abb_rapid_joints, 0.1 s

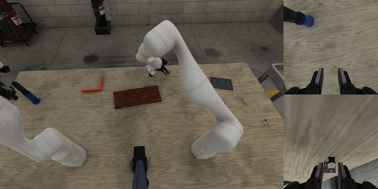R joints 42 57 21 85 29 47 64, 616 -220 37, 27 -55 -79, 90 44 0, 26. L joints -44 11 6 105 -1 64 62, 301 599 252, 0 0 -100, -21 -98 0, 26. Camera -90 -4 813, 55 -3 -84, -5 -100 0
T_ROB_R: MoveAbsJ [42.5,57.1,21.0,85.0,28.7,46.5,64.3], vmax, fine, tool0;
T_ROB_R: g_MoveTo 25.7;
T_ROB_L: MoveAbsJ [-43.5,10.8,5.9,105.4,-1.4,64.0,62.3], vmax, fine, tool0;
T_ROB_L: g_MoveTo 25.7;

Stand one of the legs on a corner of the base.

T_ROB_R: MoveAbsJ [42.2,57.8,21.0,85.0,28.9,45.7,64.0], vmax, fine, tool0;
T_ROB_R: g_MoveTo 25.1;
T_ROB_L: g_MoveTo 25.2;
